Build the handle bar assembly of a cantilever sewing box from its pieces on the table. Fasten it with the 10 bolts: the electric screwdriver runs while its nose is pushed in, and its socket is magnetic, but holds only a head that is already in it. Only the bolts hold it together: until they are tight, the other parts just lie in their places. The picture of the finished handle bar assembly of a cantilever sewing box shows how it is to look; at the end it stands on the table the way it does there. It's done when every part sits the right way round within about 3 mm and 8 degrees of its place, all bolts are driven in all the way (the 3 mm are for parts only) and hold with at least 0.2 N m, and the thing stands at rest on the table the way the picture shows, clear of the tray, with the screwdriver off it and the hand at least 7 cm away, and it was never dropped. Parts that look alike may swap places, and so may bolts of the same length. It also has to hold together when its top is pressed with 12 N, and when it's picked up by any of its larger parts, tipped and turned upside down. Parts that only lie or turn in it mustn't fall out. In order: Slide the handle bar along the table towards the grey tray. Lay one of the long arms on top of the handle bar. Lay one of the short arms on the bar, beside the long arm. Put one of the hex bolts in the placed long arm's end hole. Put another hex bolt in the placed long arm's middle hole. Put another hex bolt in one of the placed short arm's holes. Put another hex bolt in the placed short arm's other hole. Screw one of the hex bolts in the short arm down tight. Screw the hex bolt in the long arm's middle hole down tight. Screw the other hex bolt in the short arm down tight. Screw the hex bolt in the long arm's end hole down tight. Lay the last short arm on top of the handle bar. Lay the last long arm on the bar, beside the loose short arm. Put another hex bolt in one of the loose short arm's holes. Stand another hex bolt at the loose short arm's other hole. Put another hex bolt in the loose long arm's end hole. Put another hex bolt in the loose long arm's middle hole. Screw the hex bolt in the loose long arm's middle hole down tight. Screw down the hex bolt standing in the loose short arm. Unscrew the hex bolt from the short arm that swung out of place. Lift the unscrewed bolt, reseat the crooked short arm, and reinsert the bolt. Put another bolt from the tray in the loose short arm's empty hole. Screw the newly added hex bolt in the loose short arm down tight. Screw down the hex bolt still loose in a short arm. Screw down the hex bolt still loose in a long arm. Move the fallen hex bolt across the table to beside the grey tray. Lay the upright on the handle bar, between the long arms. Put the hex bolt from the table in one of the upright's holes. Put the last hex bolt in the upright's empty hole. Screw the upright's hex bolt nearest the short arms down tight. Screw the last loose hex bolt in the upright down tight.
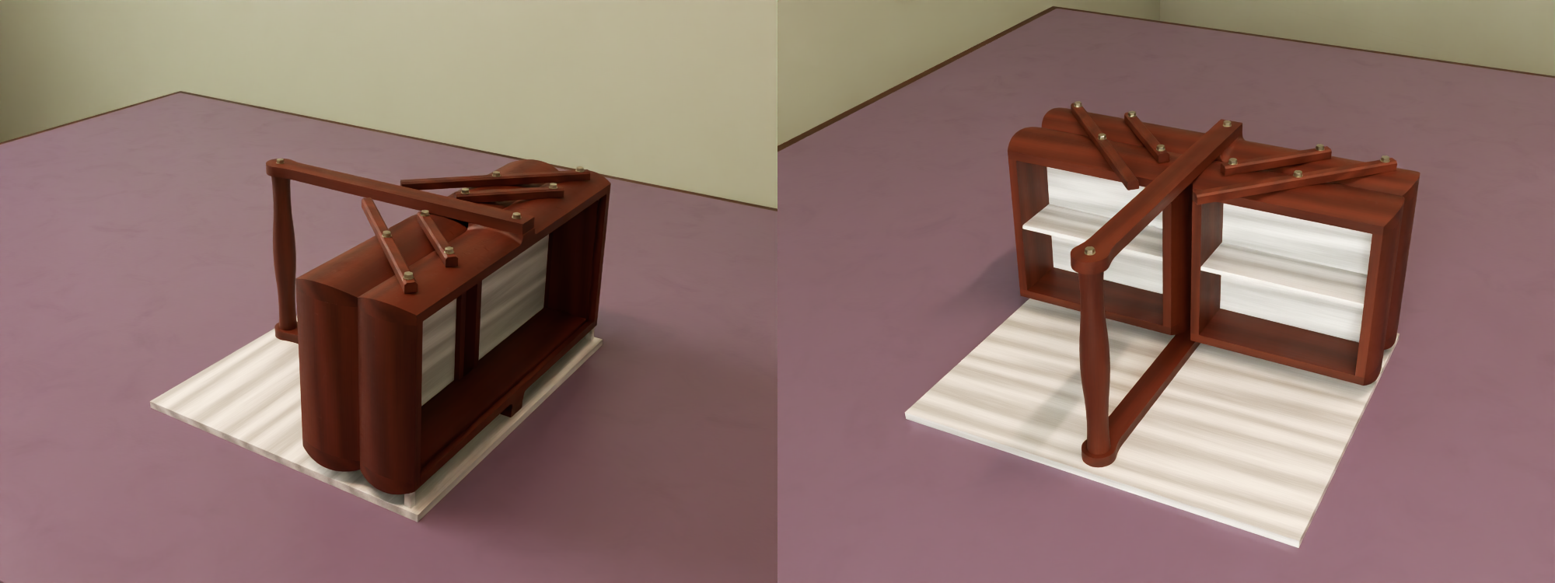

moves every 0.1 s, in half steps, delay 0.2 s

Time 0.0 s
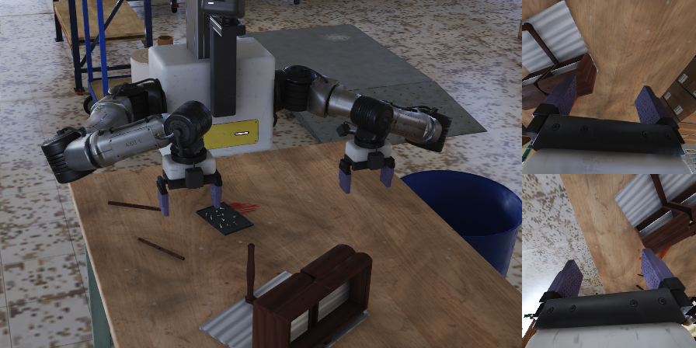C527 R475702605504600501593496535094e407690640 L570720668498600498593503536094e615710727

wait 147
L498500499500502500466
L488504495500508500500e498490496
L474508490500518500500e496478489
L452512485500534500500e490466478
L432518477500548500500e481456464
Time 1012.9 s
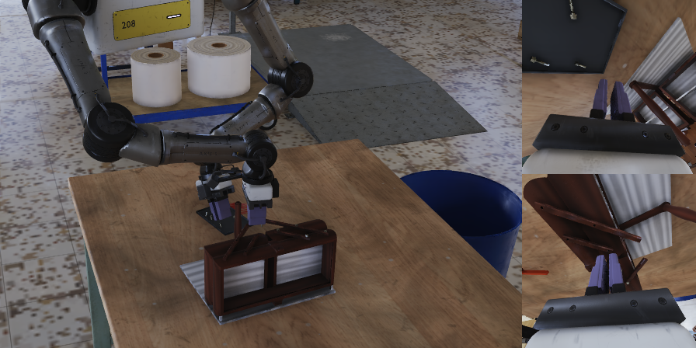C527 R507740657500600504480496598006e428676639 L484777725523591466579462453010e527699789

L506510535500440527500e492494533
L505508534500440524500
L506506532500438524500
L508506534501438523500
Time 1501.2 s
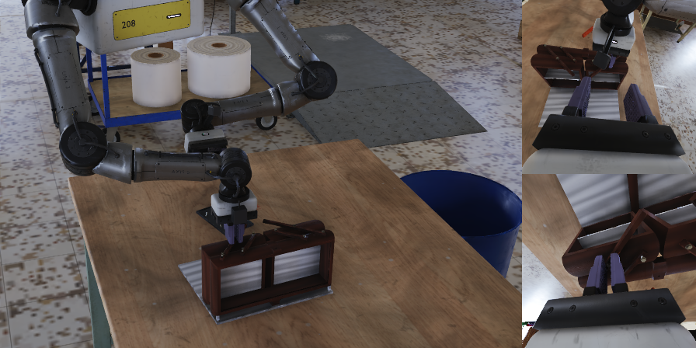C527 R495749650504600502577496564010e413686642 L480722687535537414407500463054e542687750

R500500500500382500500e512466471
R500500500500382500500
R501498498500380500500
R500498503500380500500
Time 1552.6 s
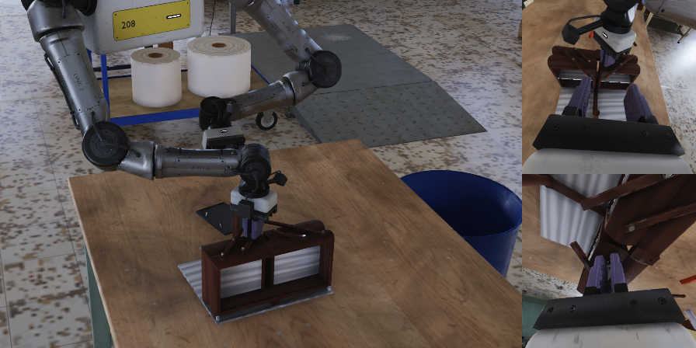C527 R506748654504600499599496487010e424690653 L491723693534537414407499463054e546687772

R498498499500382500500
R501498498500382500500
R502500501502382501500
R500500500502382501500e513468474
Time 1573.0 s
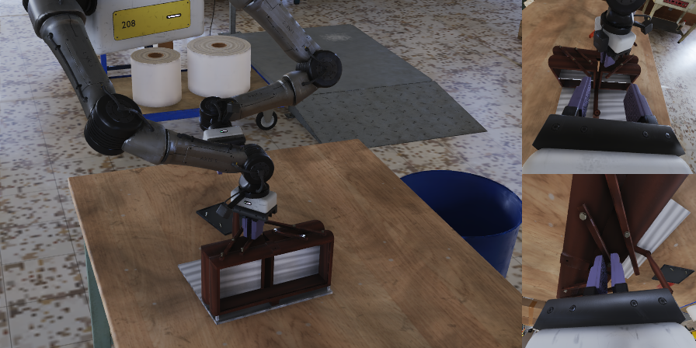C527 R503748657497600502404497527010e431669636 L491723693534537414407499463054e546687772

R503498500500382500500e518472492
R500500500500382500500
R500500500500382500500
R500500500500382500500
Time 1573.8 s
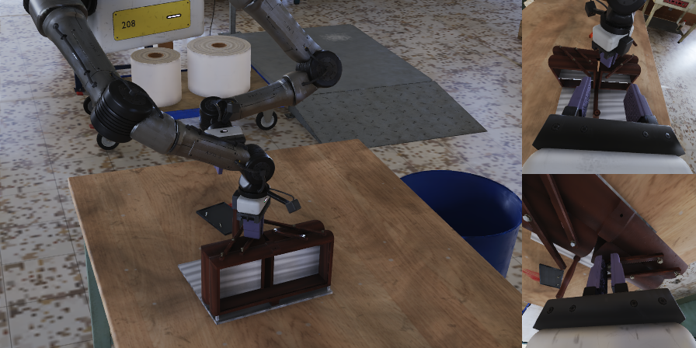C527 R504748653500600496504496400007e437660634 L491723693534537414407499463054e546687772

R500498500500484500500
hold
hold
hold
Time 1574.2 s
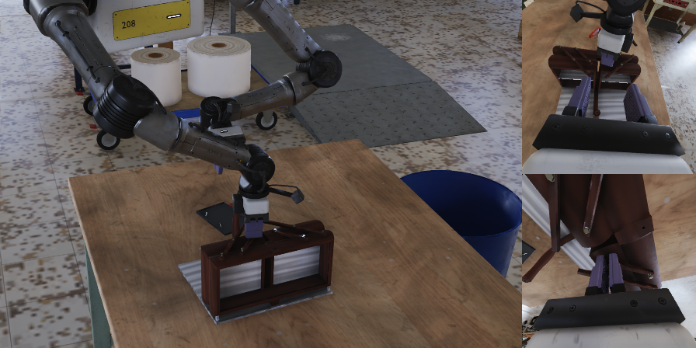C527 R504748653501600496519496402006e438659634 L491723693534537414407499463054e546687772

hold
hold
hold
hold
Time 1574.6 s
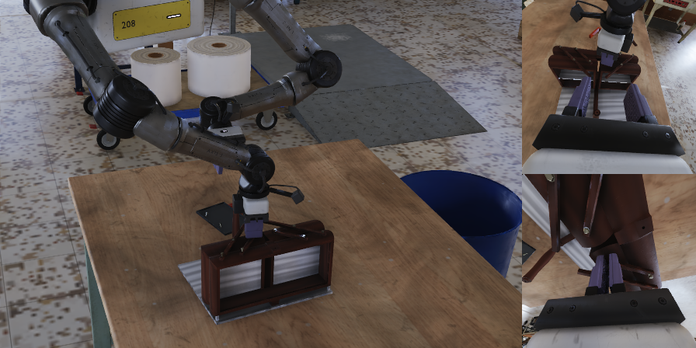C527 R504748653501600496518496402006e438659634 L491723693534537414407499463054e546687772

hold
hold
R500498500500526500500
R500500500500574500500
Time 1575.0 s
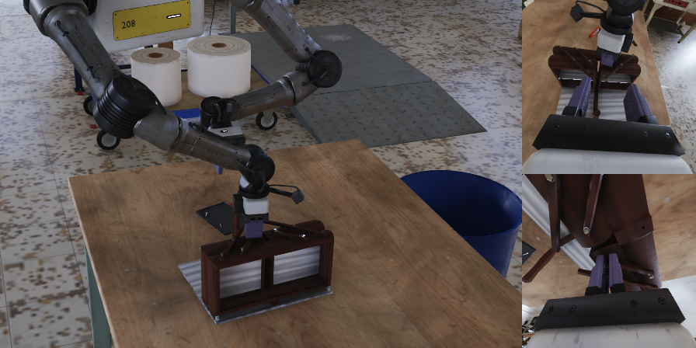C527 R504748653500600496516496401006e438659634 L491723693534537414407499463054e546687772

R499500502500608500500
R499500502500618500500e490514502
R500500503500618500500
R500498503500618500500
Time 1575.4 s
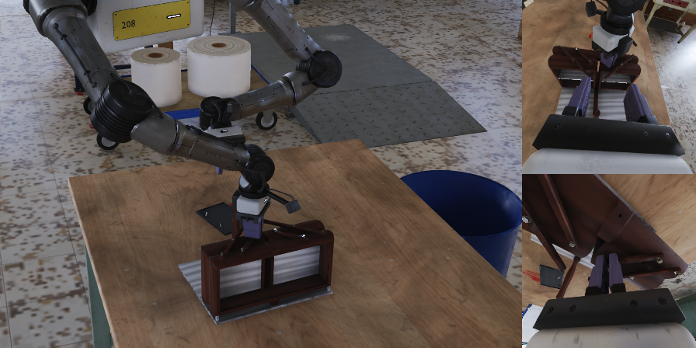C527 R503748654498600496451496413006e436662634 L491723693534537414407499463054e546687772

R500498503501620498500
R500498503503620500500e488520505
R502498504503618500500
R503498503500618500500
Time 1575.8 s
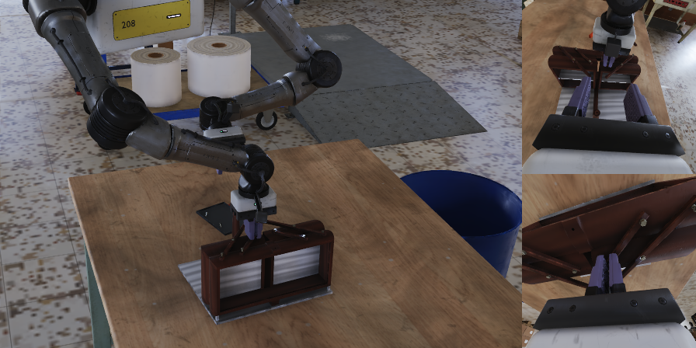C527 R502748656496600500401496484006e433666635 L491723693534537414407499463054e546687772

R503498503500620500500
R503498503501620498500e488522508
R503498500501620498500
R504498501501620498500
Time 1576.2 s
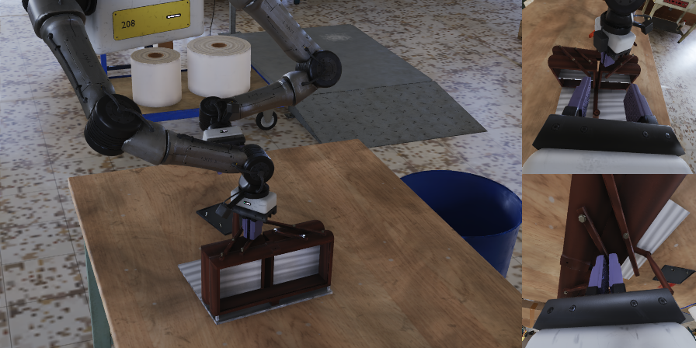C527 R503749657497600503426496567006e430672637 L491723693534537414407499463054e546687772

R504498501500618497500
R503498500498618499500e488524516
R504498498500620500500
R504498498500620500500
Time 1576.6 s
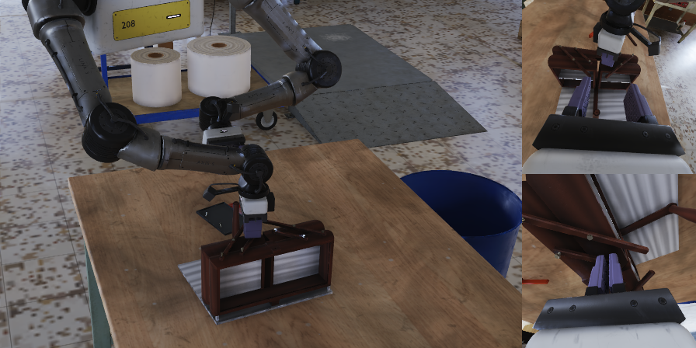C527 R505749657501600504506496600006e427677641 L491723693534537414407499463054e546687772

R504498498500620497500e488528519
R504498498497620497500
R503498497498618499500
R503500497498618499500
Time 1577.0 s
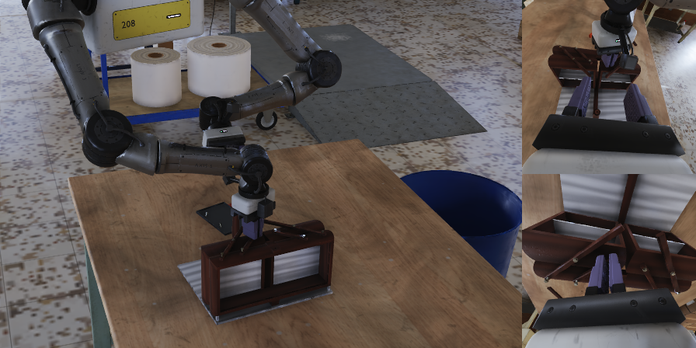C527 R506749655503600502582496557006e425683646 L491723693534537414407499463054e546687772

R503498497498620499500e493526529
R503498497498620499500
R503498497500618500500
R501498498500618500500e496524534
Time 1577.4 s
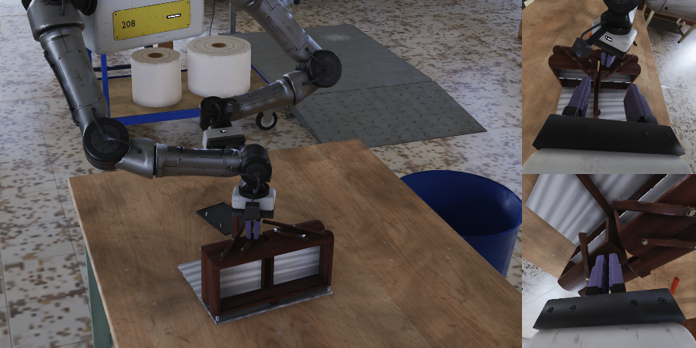C527 R506749654504600499596496471006e423690652 L491723693534537414407499463054e546687772

R500498497497566500514
R500498497498472499504
R500498497500404500500
R500498497500382500500
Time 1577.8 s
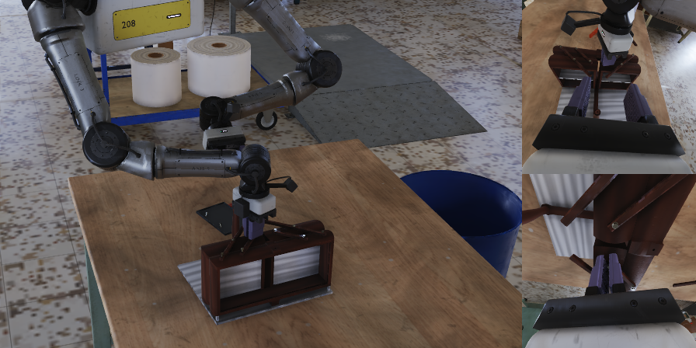C527 R505749653504600498583496445008e423692656 L491723693534537414407499463054e546687772

R500500500500378500500e507468461
R500500503500380500500
R500500500500380500500
R499500502500380500500
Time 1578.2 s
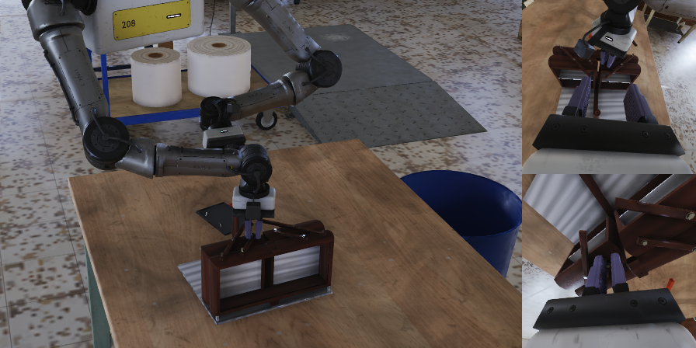C527 R506748655504600500595496532010e424686648 L491723693534537414407499463054e546687772

R499500502500380500500e511470472
R500500500500380500500
R500500497500382500500
R500500500502382501500
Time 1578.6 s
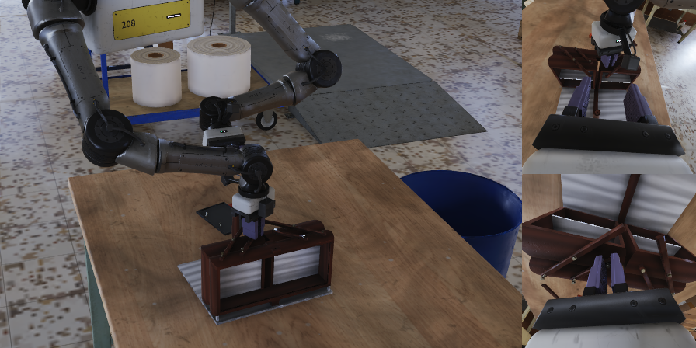C527 R506748656503600503533496594010e426680642 L491723693534537414407499463054e546687772

R500500500502382501500e517468480
R501498498500380500500
R501498498500380500500
R499500502500382500500
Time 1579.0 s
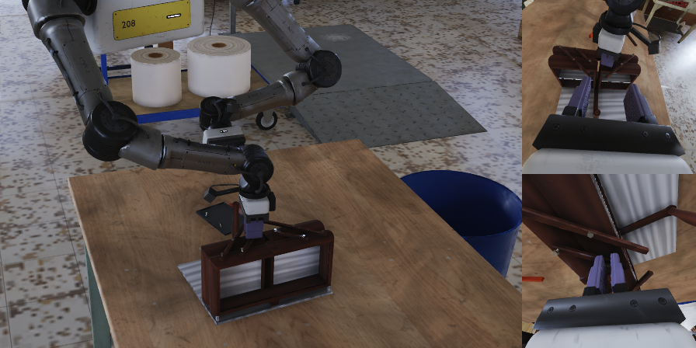C527 R505748657499600504457496590010e429673638 L491723693534537414407499463054e546687772

R499500502500382500500
R498500499500380500500e513472488
R500498500500380500500
R500498500500380500500
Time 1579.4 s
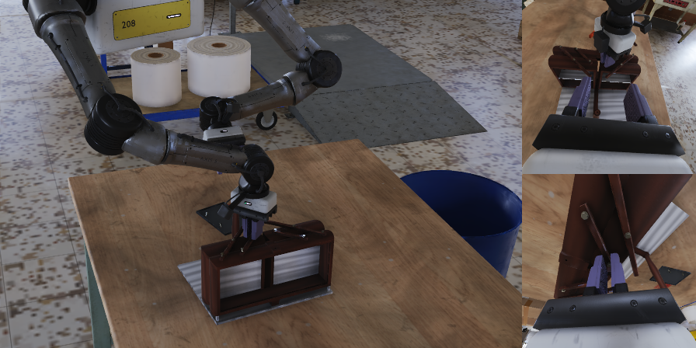C527 R503748656496600501401496512010e432668636 L491723693534537414407499463054e546687772

R502500501500382500500
R502500501500382500500
R500500500500380500500e515476495
R500500500500380500500
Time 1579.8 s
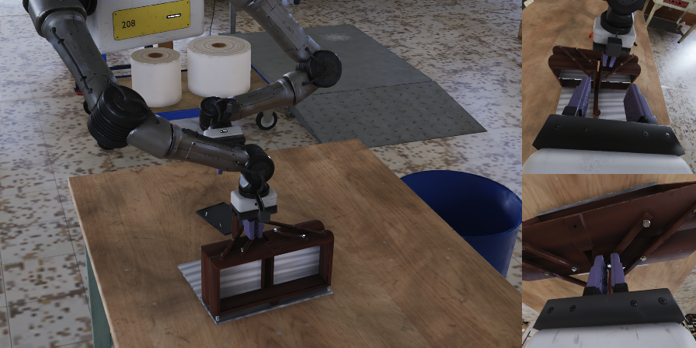C527 R503748655497600498421496439010e434664635 L491723693534537414407499463054e546687772

R500500500500382500490
R500500500500380500500
R500500500500408500500
R502500501500456500500
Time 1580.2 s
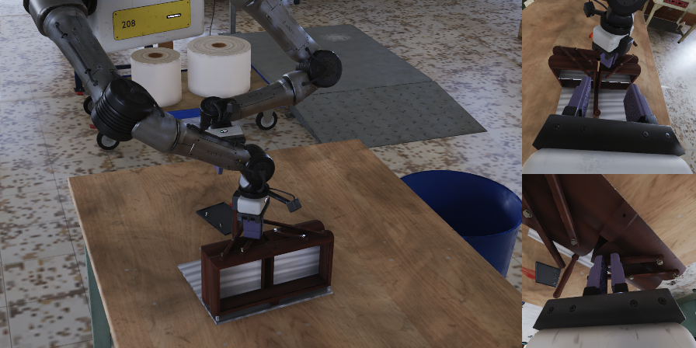C527 R504748653500600496508496400010e437660634 L491723693534537414407499463054e546687772

R502500501500488500500
R500500503
hold
hold
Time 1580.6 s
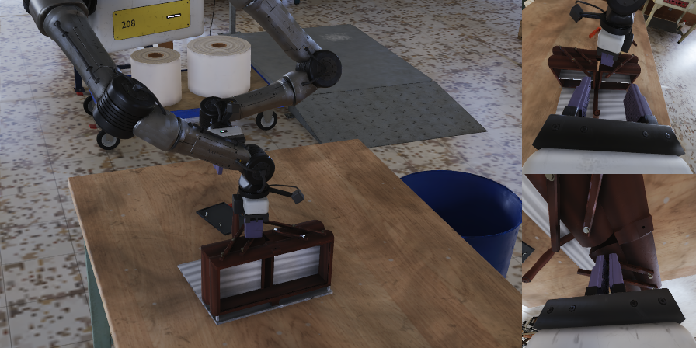C527 R504748653501600495519495402006e437659634 L491723693534537414407499463054e546687772

hold
hold
hold
hold
